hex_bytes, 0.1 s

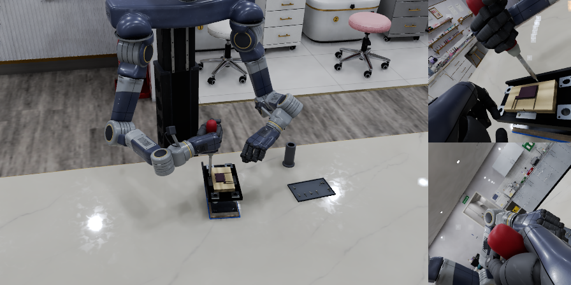R 26 876 1382, 29 -11 95, 95 -8 -30, 0, tips 35 62 103, 20 35 71, 5 36 68, -9 32 63, -22 31 60. L 144 1001 1328, -21 96 -20, 69 29 67, 5, tips 18 -32 106, 18 -62 108, 6 -44 74, -10 -40 66, -21 -39 60. Base. Camera 1149, 1 57 82, 100 -2 0

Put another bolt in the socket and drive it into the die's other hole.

7E07F37F9800800800FFF800800800800800800800800800800800800800800800800800800800800800F05800800800800800800800800800800800800800800800800800800
